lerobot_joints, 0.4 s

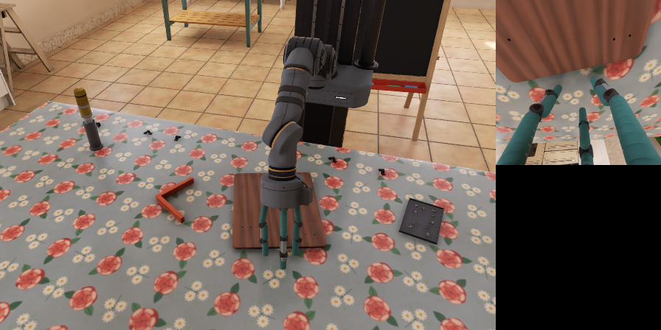R joints -6 6 60 64 1 41 -67, 798 53 33, 35 12 -93, -72 67 -19, 70. Torso joints 678. Base. Camera 1397 169 766, -76 -25 -60, -31 95 -1
{"j1.pos": -5.8, "j2.pos": 5.6, "j3.pos": 59.7, "j4.pos": 64.5, "j5.pos": 0.9, "j6.pos": 41.2, "j7.pos": -67.0, "grip.pos": 54, "t1.pos": 678.0, "forward.pos": 0.0, "left.pos": 0.0, "turn_left.pos": 0.0}

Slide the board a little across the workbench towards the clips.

{"j1.pos": -5.8, "j2.pos": 5.7, "j3.pos": 60.6, "j4.pos": 65.4, "j5.pos": 2.1, "j6.pos": 38.9, "j7.pos": -67.0, "grip.pos": 55, "t1.pos": 678.0, "forward.pos": 0.0, "left.pos": 0.2, "turn_left.pos": 0.0}
